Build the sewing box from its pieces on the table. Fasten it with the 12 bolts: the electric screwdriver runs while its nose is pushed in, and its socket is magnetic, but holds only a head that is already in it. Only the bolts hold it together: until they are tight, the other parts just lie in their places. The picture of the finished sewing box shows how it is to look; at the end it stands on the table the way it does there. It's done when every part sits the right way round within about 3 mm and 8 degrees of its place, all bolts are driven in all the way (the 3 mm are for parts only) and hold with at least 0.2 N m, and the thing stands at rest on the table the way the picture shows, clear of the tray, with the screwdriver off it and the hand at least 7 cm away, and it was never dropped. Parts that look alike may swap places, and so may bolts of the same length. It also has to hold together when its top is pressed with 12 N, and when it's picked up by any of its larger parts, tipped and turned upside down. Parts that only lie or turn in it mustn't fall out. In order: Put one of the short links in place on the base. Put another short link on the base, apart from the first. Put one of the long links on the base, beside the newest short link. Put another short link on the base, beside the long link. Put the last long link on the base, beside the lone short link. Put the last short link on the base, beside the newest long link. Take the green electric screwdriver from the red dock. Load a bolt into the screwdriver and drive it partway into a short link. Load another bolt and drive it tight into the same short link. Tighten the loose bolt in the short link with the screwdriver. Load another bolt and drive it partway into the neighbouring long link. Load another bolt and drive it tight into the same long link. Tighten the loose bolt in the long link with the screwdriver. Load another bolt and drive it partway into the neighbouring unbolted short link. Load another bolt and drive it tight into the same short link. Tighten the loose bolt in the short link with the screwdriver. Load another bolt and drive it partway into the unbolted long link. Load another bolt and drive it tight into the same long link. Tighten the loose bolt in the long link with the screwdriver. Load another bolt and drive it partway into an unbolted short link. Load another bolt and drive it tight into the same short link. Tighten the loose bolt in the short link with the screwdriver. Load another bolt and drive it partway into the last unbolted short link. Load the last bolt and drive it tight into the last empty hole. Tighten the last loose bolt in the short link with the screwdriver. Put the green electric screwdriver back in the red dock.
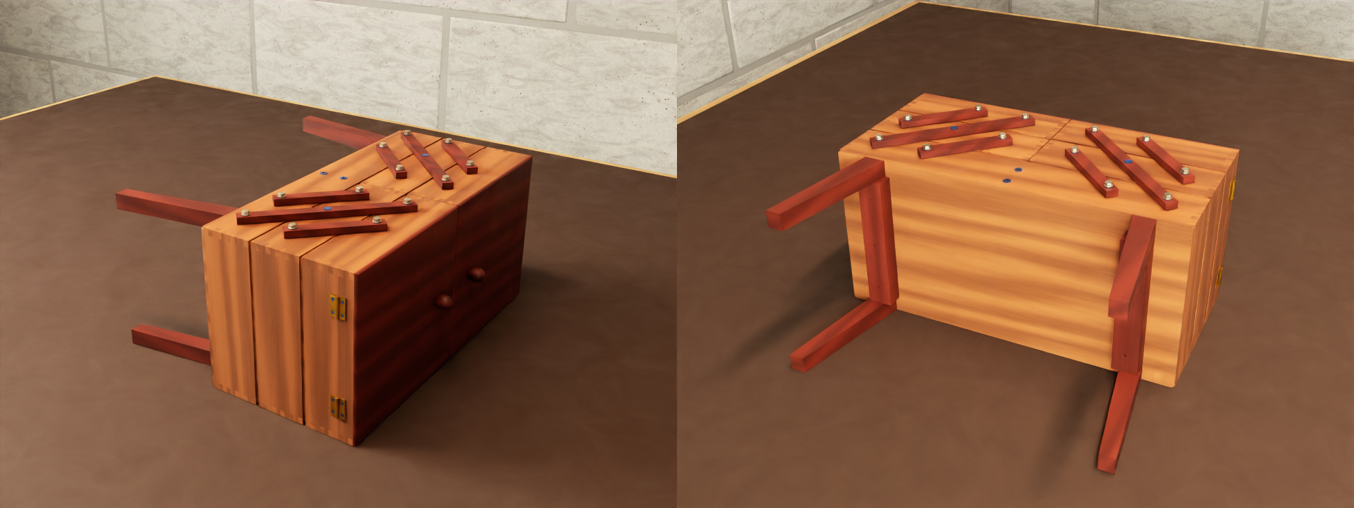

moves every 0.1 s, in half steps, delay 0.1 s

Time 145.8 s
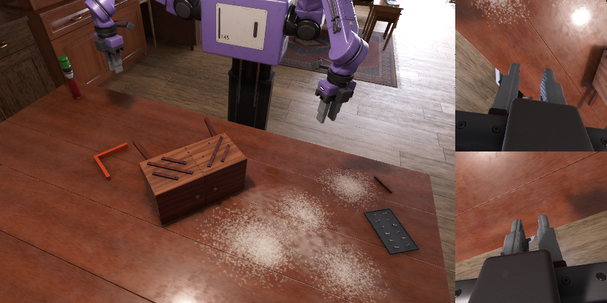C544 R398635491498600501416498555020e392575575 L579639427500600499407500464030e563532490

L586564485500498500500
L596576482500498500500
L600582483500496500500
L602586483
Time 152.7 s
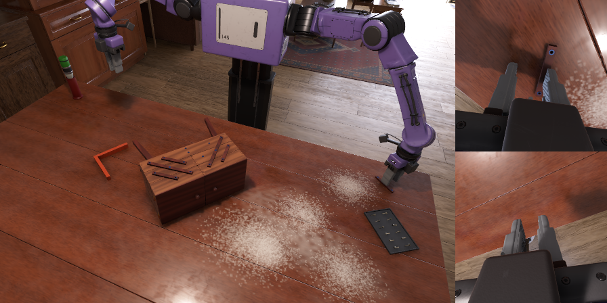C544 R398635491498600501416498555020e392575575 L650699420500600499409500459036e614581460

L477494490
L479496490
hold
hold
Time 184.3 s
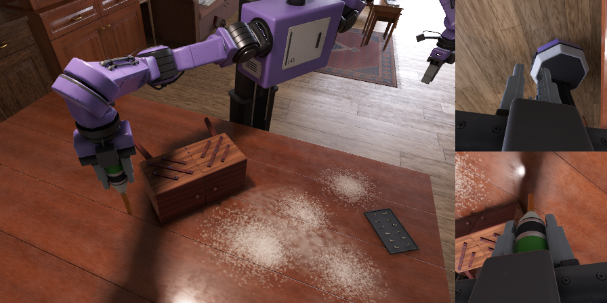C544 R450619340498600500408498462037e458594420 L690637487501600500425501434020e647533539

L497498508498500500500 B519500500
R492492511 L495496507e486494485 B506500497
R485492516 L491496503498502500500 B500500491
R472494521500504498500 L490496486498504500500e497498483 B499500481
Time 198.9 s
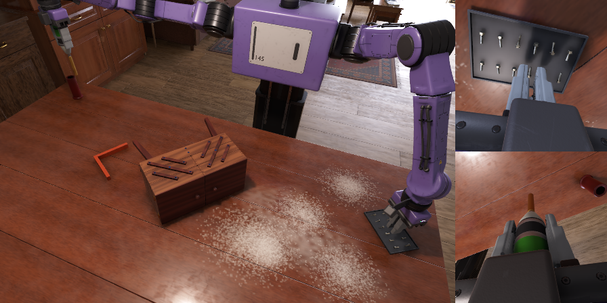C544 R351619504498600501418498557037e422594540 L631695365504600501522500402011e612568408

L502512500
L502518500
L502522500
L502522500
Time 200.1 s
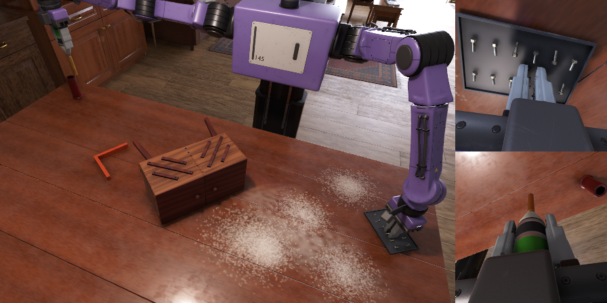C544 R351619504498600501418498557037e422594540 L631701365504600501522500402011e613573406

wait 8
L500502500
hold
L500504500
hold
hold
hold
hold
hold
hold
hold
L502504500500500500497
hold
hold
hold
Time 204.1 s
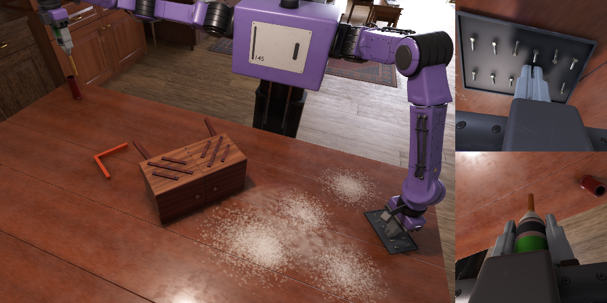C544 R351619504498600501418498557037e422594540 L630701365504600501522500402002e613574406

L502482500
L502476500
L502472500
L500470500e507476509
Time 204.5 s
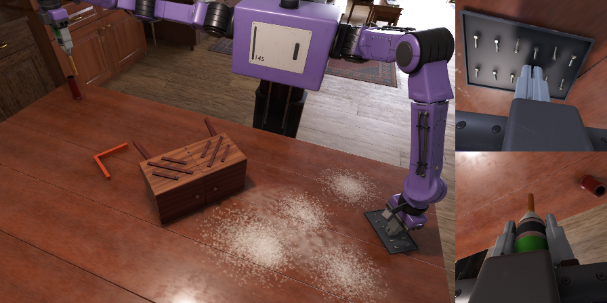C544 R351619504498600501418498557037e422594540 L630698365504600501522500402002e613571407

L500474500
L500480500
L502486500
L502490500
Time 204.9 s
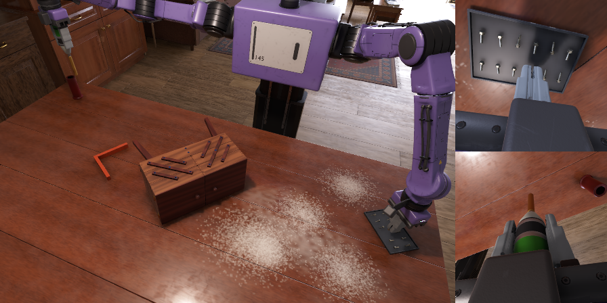C544 R351619504498600501418498557037e422594540 L630694365504600501522500402002e613568408

hold
hold
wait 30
R511494496 L496496501502502502500
R525488486500498500500 L484486507503504507500
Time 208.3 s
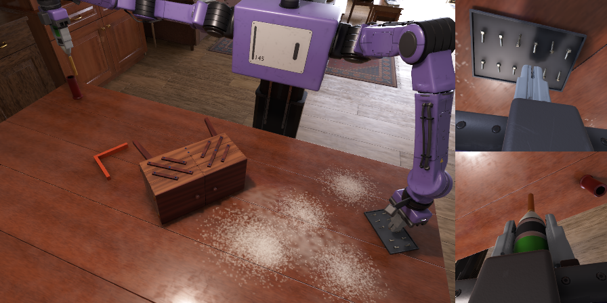C544 R351619504498600501418498557037e422594540 L631693365504600501522500402002e613567409

R547482474500496500500 L472478511504506511500
R570478461500494500500 L460470517507508516500
R592478449500492500500 L450468522511510520500
R610480440500490498500 L443466525512512524500
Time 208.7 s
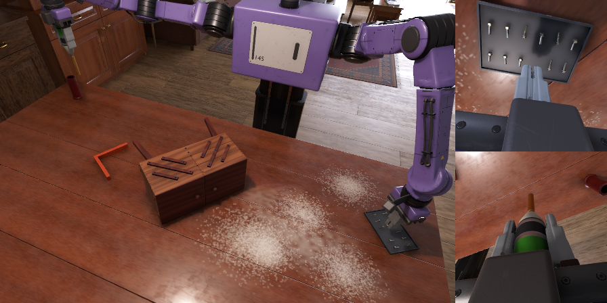C544 R357617501498600501417497556037e423596543 L627690367500600503519503402002e614564410

R620482432500488498500 L434464529514512527500
R626482431500488498500 L427462532513514531500
R628484431500488498500 L423460535513514531500
R628486431500490498500 L420460537513516533500
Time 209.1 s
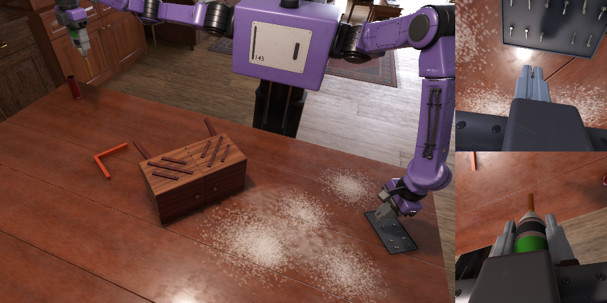C544 R375614491497600501414497551037e425599547 L617685371486599509512511401002e618560413

R625486426500490498500 L418458536513516533500
R616484415500488498500 L418458536512516535500
R608484405500488498500 L417458536510516534500
R603484400500488498500 L419460535510514534500
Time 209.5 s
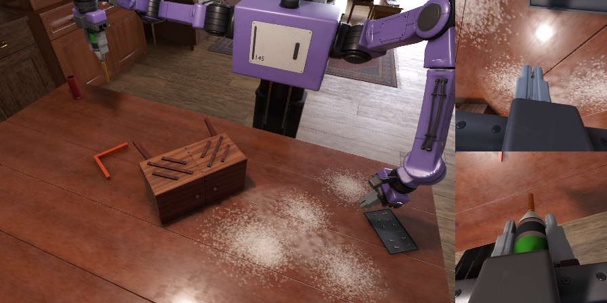C544 R396612478497600501411497545037e424597546 L602677378469593518499519402002e624557417

R605486401500488498500 L417460534510514536500
R608486405498488498500 L419460535510514536500
R613486410498488500500 L419458535508514536500
R620488415498488500500 L418458536508514536500
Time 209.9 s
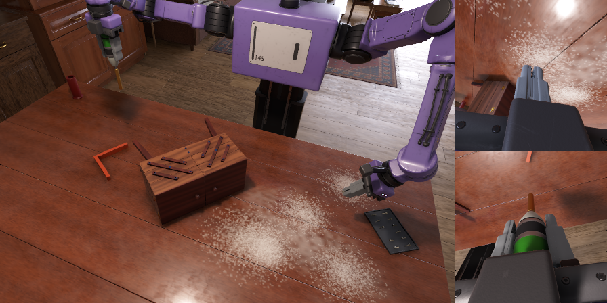C544 R413610462498600501408497539037e422592536 L588671383453584526487522403002e629557418

R624488420500490500500 L416458538508512536500
R623490422500490498500 L416458538508512536500
R623490422500490498500e495472412 L417460536506510536500
R622490420498490498500 L415460536506510538500
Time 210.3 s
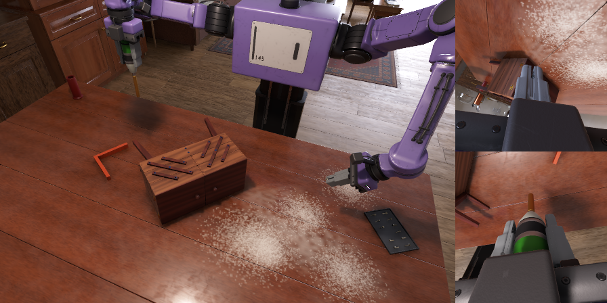C544 R432609450498600501406497533037e420587524 L575664389440573532476522405002e633559419

R625490422498490500500 L415460536506510538500
R627490425498490500500e510470396 L415460536506510538500
R632490432500490500500 L416460538504510537500
R634490440500490498500 L414460538504508537500
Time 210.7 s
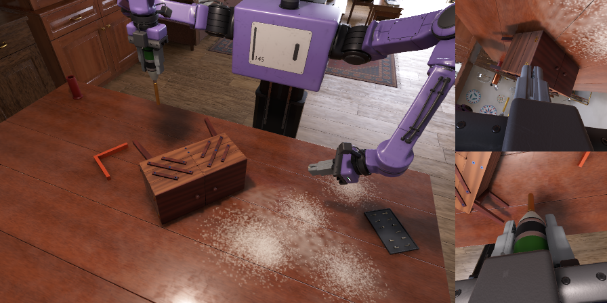C544 R452607438497600501404497528037e422582508 L561657394429559538467519408002e636563417

R637492449500490498500e529472402 L414460540503506539500
R639492459498488500500 L412460541503506539500
R642492468498488500500e541476406 L410462541503506539500
R643492474498488500500 L410462541502506537500
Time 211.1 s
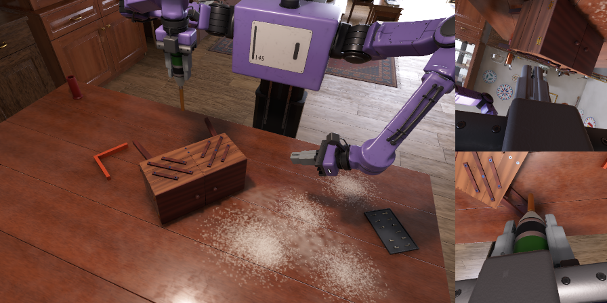C544 R473606430497600501403497523037e427578493 L547651400420543542459513410002e638569415

R639494470498488498500 L410464539502504535500
R635494457500488498500e568478402 L414468540502502533500
R627496445500490498500 L420474537501502529500
R620496440500490498500 L429480532502500525500
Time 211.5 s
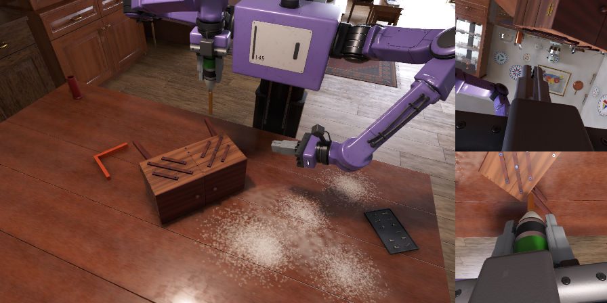C544 R492606426497600500401497517037e434574482 L534645406415528545455506411002e636574412

R605498443498492500500e577492418 L440486528500500520500
R590500451498492500500 L449492526502500514500
R569502463 L457496523500500510500
R550504472498496498500 L466500518
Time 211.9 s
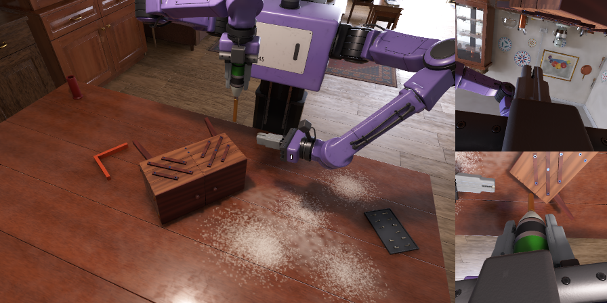C544 R512606417497600501401497511037e449572466 L523642411412517545454501411002e632580408

R531504483 L478502512499500504500
hold
R509500497
hold
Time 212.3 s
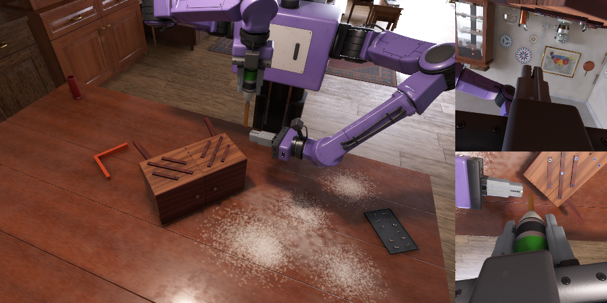C544 R517607414498600500401498510037e452572464 L519643412412515545454499411002e630582407

hold
hold
R500498500
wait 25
L498500502
L493500505
L486500508
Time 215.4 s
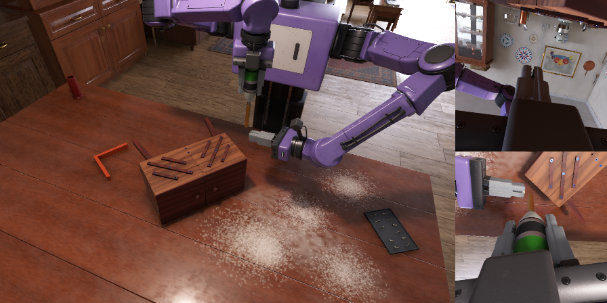C544 R517607414498600500401498510037e452572464 L519643413412515545454499411002e630582407

L482498509
L482498509
L486498508
hold
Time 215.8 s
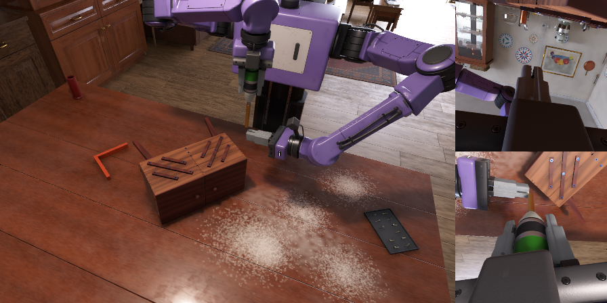C544 R517607414498600500401498510037e452572464 L516643414412515545454499411002e628582407

hold
L498500502
hold
hold
hold
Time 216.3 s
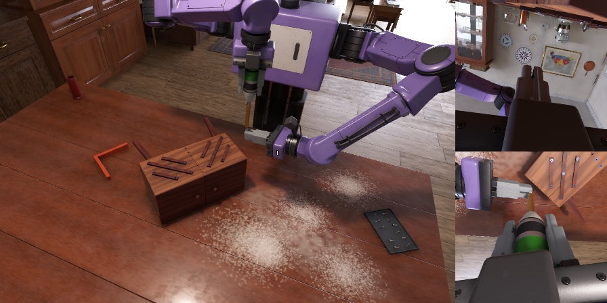C544 R517607414498600500401498510037e452572464 L516643414412515545454499411002e628582406

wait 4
R500504500
R500510500
R500516500
R500518500 L502498500
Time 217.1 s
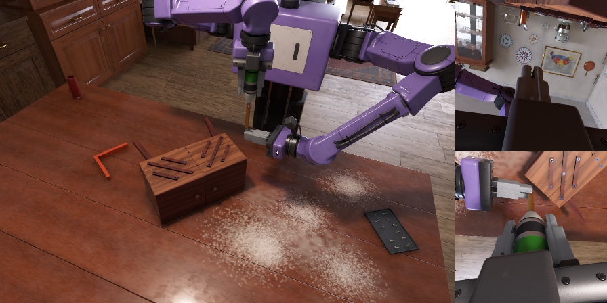C544 R517608414498600500401498510037e452573464 L516643414412515545454499411002e628582406

R500516500e497518495
R500514500
R500512500 L500498502
hold
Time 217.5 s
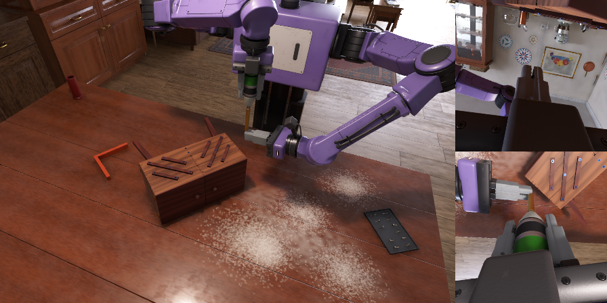C544 R517610414498600500401498510037e452575463 L516643414412516545454499411002e628582407

R500508500
hold
hold
R502504498
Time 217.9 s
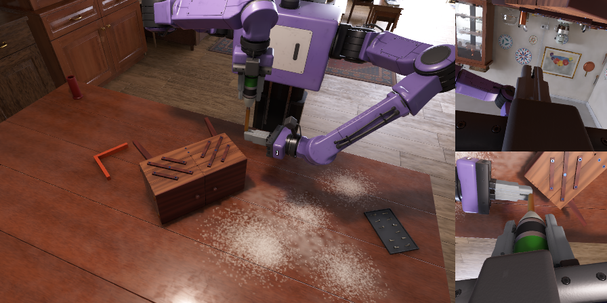C544 R517611414498600501401498510037e452576463 L516643414412515545454499411002e628582406

R502504500
R502504502
hold
R497502504
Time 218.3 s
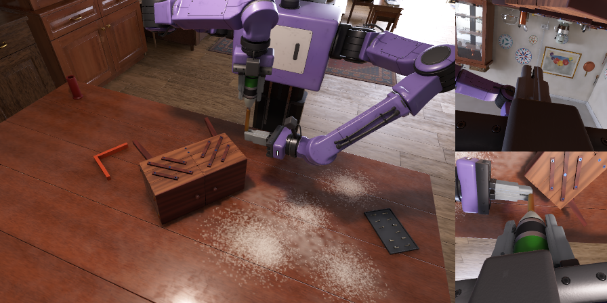C544 R517611414498600500401498510037e452575463 L516643414412515545454499411002e628582407

R498502502
R496504499
hold
R500506498
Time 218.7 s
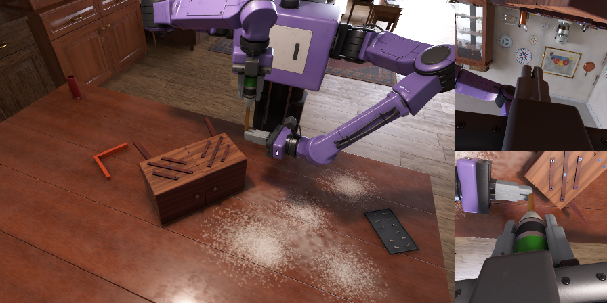C544 R517611414498600500401498510037e451575463 L516643414412515545454499411002e628582407

R502502498
R502500500
R502496500
R500496500
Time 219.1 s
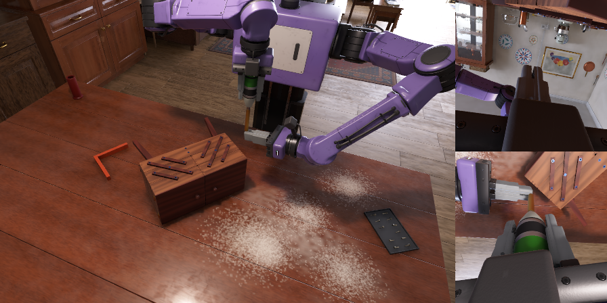C544 R517611414498600501401498510037e452575463 L516643414412515545454499411001e628582407

hold
hold
hold
hold
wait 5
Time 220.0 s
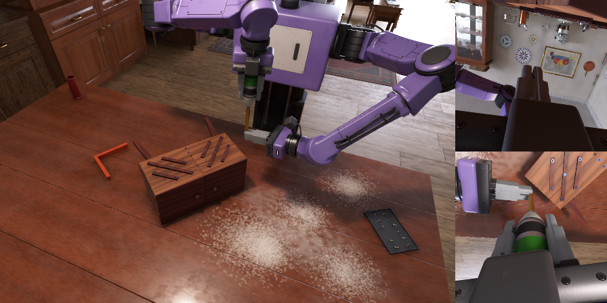C544 R517610414498600501401498510037e452575463 L516643414412515545454499411001e628582407

hold
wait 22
L500498502500500500514
L500498502500500500513
hold
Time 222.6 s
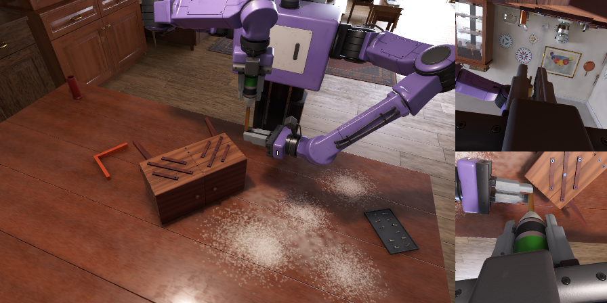C544 R517611413498600500401498510037e452575463 L516642414412515545454499411015e628582407

hold
R502494502 L504500499
R502490502 L514498492
R500490502 L526498488500500498500
R493498505 L537498484499500492500
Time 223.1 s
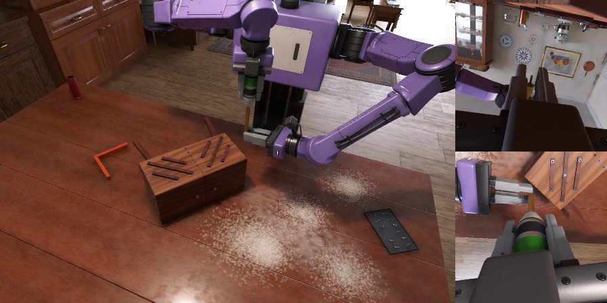C544 R517610414498600500401498510037e452575463 L516642414412515545454500411014e628582407

R487506506 L549504484499500484500
R482514509 L563514478498500475500
R478518510 L577524475498498467500
R476524512e476524510 L595534468497498461500
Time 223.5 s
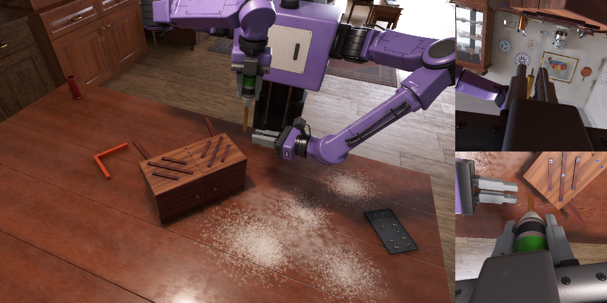C544 R515611414498600500401498510037e449576465 L525644411414523545455503411014e633576410

R473530514 L608540464496496455500
R469534515 L614546461496496453500
R469534515 L615548459494494450500
R469530513 L613550457494494450500
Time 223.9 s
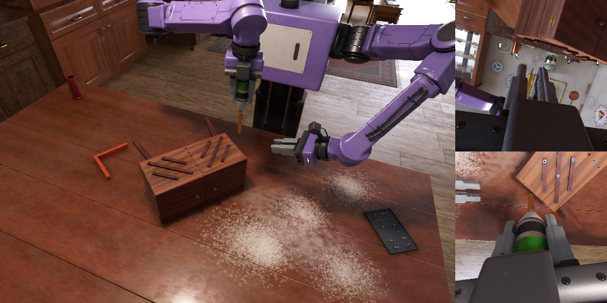C544 R511616416498600500401498510037e445580467 L541650405420543542458512410014e636566415

R474526510 L614552453494494450500
R478524508 L616552451493492450500
R480522509 L618550452493492450496
R484518507 L620550454491490450500
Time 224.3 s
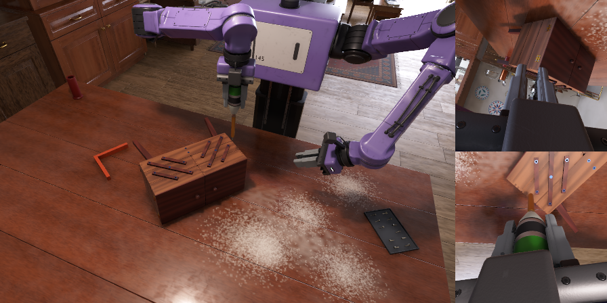C544 R506621418498600500401498510037e441583469 L559659399433564538466520408014e633559419

R486512508e488516508 L621550458491490450500
R489510506 L624550465490488452500
R493508505 L625550469490488452500
L628550467488488451500
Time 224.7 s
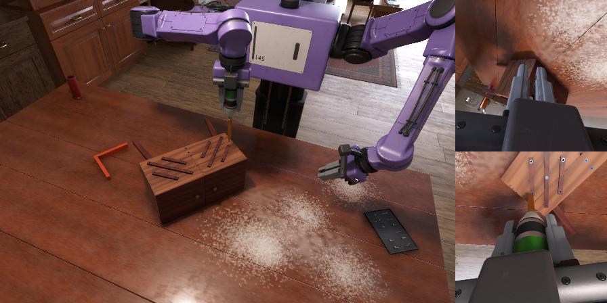C544 R504623419498600500401498510037e440585470 L576666393448579532476523406010e628555420

L626550465488488451500
L627550461486486453500
L625550459486486453500
L623548457486486453500
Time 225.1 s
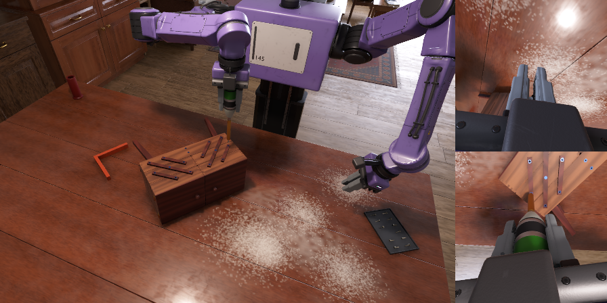C544 R504624419498600500401498510037e439586471 L598675387470593523491521403010e621553419

L621548456484486453500
L621550456482484454500
L619550460481484456500
L614548461481486458500
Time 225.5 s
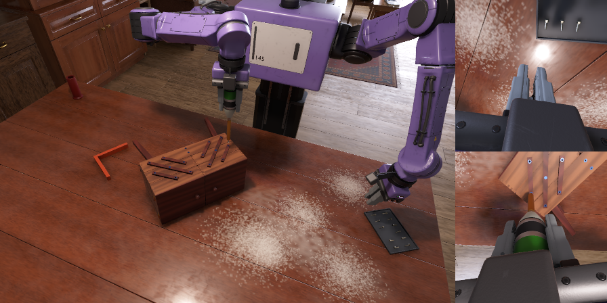C544 R504624419498600500401498510037e439586471 L618683380492599514503515401010e613557414

L605546466483488460500
L591540469485490467500
L574536474486492473500
L554530479489494480500
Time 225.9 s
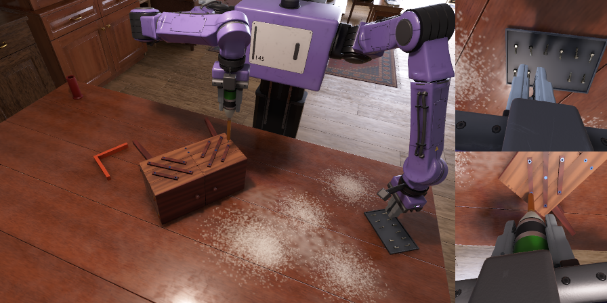C544 R504624419498600500401498510037e439586471 L634690375511599506512505401010e608564410

L539524487492496486500
hold
hold
hold
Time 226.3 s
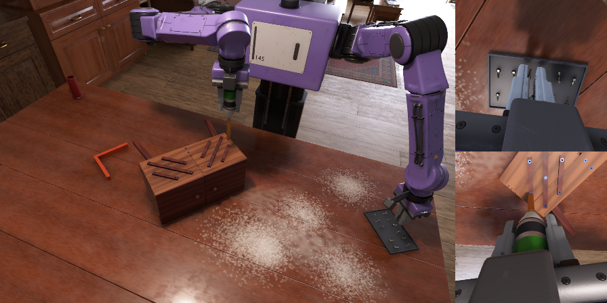C544 R504624419498600500401498510037e439586471 L640694373518598503515500401010e607567408

hold
hold
hold
hold
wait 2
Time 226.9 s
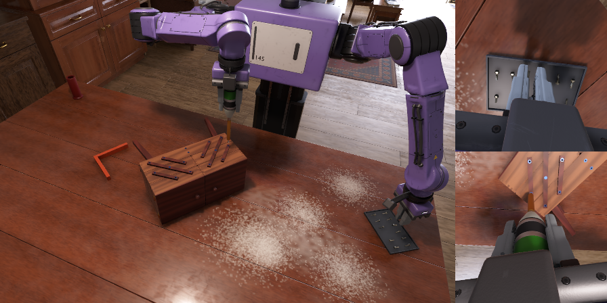C544 R504624419498600500401498510037e439586471 L640694373519598503515500401010e607567408

L500500500
hold
hold
hold
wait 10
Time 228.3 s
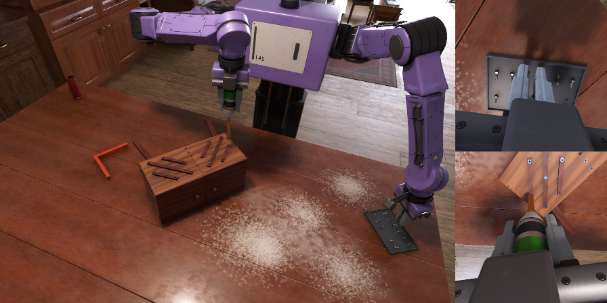C544 R504624419498600500401498510037e439586471 L640694373519598503515500401010e607567408

hold
hold
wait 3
R500500502 L500502502
R499504506 L500508502500504500500
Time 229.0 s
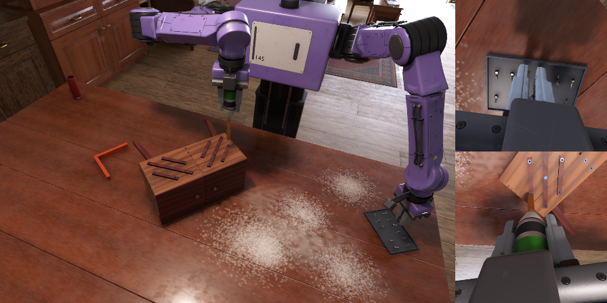C544 R504624419498600500401498510037e439586471 L640694373519598503515500401010e607567408

R501510508 L500514502500506500500
R501516508 L500518502500508500500
R501516506 L502520500
R501516504 L502520500
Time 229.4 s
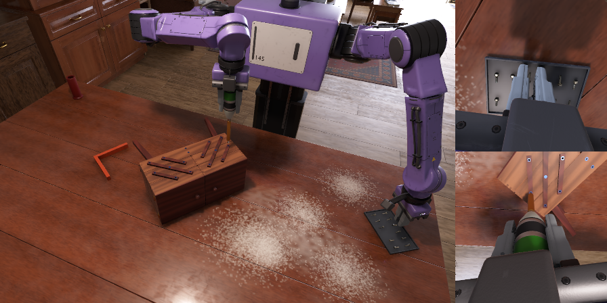C544 R504627420498600500401498510037e439587471 L640697373519598502511500401010e608569407

R502512502 L500520500
R500508502 L500518502
R500504502 L500512500
L500508500
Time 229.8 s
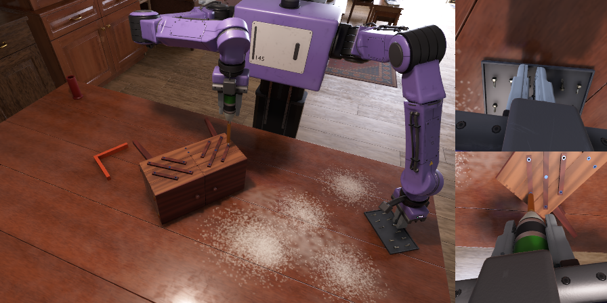C544 R504629420498600500401498510037e438588471 L640700373519598502511500401010e608572406

R500500500
R500502500 L500504500
R500504500
hold
